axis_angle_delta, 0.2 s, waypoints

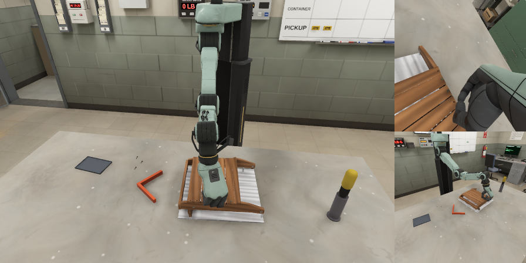R 649 456 101, -10 -31 -94, 47 82 -32, 0, tips 22 46 129, 25 64 131, 8 52 84, -13 50 75. Base. Camera 1147 823 768, -64 -56 -53, -65 76 -1

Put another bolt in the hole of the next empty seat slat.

position: -0.4 0.3 -0.4; thumb: 0.0 0.1 -0.1; index: 0.0 -0.1 -0.1; middle: 0.0 0.0 0.0; ring: 0.0 0.0 0.0
base: 0.0 0.0 0.0
